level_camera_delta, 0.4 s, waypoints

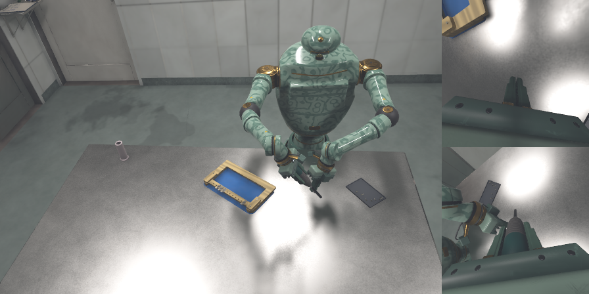R 213 1053 964, 54 84 -2, -36 21 -91, 35. L 281 1210 1033, -32 94 -12, 89 34 31, 2. Base. Camera 1282, -7 66 74, 99 11 0

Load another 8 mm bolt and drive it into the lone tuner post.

R499500500500500500490 L508499484478544505501 B500500500
